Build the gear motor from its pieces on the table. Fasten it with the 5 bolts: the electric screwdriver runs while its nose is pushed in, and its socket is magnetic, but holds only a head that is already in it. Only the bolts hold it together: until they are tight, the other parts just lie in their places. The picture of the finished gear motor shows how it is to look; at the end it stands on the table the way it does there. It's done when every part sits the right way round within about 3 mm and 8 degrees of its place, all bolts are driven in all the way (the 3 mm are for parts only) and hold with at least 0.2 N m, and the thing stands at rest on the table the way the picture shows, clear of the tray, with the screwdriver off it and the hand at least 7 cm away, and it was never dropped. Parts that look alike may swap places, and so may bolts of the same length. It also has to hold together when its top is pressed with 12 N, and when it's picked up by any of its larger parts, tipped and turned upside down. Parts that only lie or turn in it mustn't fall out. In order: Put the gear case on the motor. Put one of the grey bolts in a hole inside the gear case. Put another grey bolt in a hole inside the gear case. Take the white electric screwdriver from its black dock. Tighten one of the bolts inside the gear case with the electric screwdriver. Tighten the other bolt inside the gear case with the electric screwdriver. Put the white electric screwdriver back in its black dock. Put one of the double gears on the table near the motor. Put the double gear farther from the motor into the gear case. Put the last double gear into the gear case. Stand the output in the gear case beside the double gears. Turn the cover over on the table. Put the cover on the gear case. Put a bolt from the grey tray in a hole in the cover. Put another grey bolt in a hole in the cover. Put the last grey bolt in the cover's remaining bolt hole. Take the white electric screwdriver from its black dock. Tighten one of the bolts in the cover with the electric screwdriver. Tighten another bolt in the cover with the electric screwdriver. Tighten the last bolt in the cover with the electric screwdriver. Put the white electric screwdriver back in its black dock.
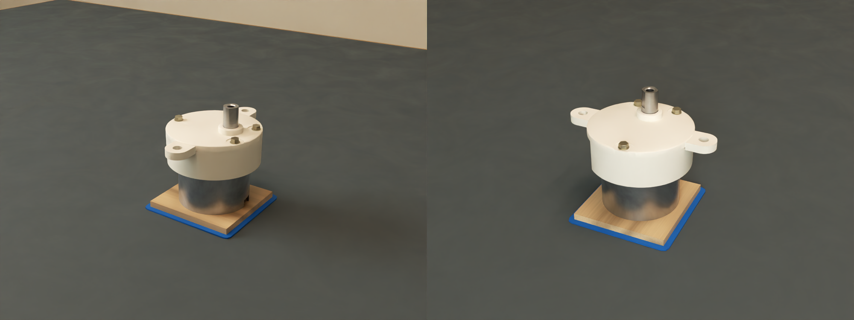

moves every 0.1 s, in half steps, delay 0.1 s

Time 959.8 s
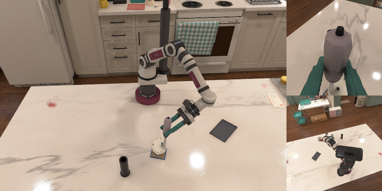C540 R517694414419550469463499593032

hold
hold
hold
hold
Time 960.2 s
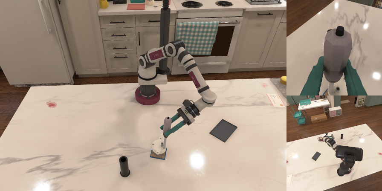C540 R517694414419551469463499593032

hold
hold
hold
hold
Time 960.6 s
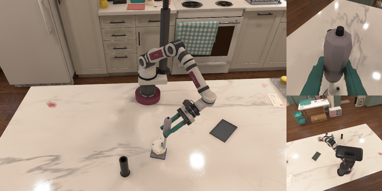C540 R517694414419551469463499593032

hold
hold
hold
hold
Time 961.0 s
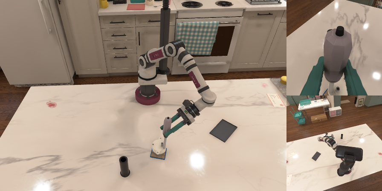C540 R517694414420551469463499593032

hold
hold
R500506500
R500508500
hold
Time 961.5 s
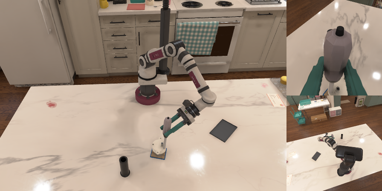C540 R517694414420551469463499593032

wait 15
R500504500
R500500500499498498500
R500498500499492498500
R499496498499488498500
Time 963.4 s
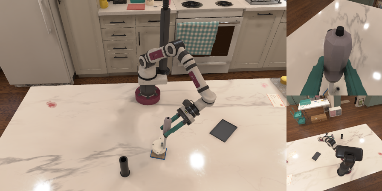C540 R517694414420551468462499593032

R500498497502490499500
R500498497
R500478500
R500452500499500498500
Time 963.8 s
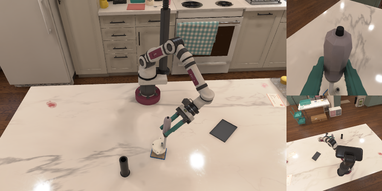C540 R517693413422551464457498590032

R499442498497506500500
R497454500498514501500
R498474501498512501500
hold
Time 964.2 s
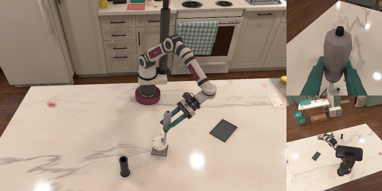C540 R517683413420552469463499593032

hold
R500498500
hold
hold
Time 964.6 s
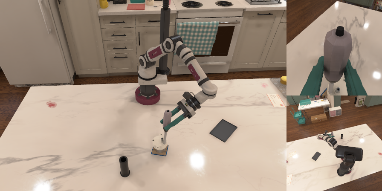C540 R517683413420552469464500593032

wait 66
R500500500
R501504502
R503506500
R503506500
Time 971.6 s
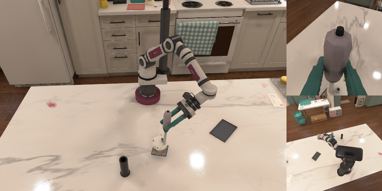C540 R517684413420551469463500593032

R503506500
R501506502
R501506502
R500506500
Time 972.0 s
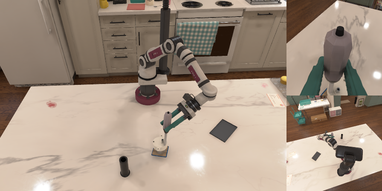C540 R517686413420551469463500593032

R500506500
R500506500
R501506502
R500506503
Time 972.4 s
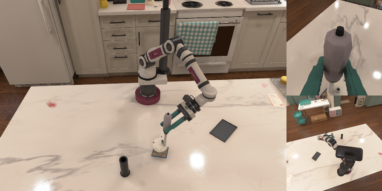C540 R517687413420551469463500593032

R500506503
R500506500
R502506499
R503506500
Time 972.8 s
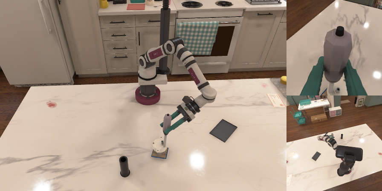C540 R517689414420551469464500593032

R501506502
R500508500
R500508500
R501506502
